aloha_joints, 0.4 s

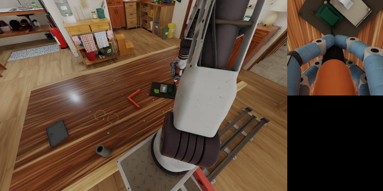R joints 49 29 113 1 38 -46, 617 -380 910, 1 0 -100, 100 -7 1, 0, tips 20 -7 145, 18 5 145, -18 4 145, -18 -9 146. Torso joints 403. Base. Head -34 50. Camera 278 147 1370, 53 -36 -77, -56 -83 0
[0.857, 0.512, 1.965, 0.020, 0.662, -0.802, 0.00, 0.020, -0.007, 0.145, 0.018, 0.005, 0.145, -0.018, 0.004, 0.145, -0.018, -0.009, 0.146, 0.403, 0.000, 0.000, 0.000, -0.595, 0.873]

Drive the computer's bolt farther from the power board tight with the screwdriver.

[0.858, 0.521, 1.971, 0.024, 0.642, -0.806, 0.00, 0.019, 0.002, 0.141, 0.018, -0.010, 0.138, -0.018, -0.009, 0.138, -0.018, 0.007, 0.138, 0.403, 0.000, 0.000, 0.000, -0.594, 0.873]
